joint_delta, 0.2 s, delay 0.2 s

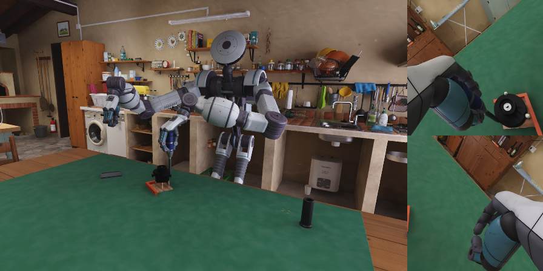R joints 76 47 -33 91 63 -79 0, 825 -336 306, 0 0 -100, 91 42 0, 0, tips 24 46 134, 27 71 136, 8 54 93. L joints 85 28 -66 105 36 -84 56, 754 -20 224, 2 0 -100, -98 18 -2, 26, tips 21 -34 153, 33 -79 154, 9 -82 154. Torso joints 483. Base. Camera 1669 665 531, -86 -46 -21, -48 88 2

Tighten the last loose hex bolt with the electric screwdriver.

R500500500499500500499500t500500500i500500500m500500500 L498500499499499502499485t500472491i499512496m500513496 B500500500
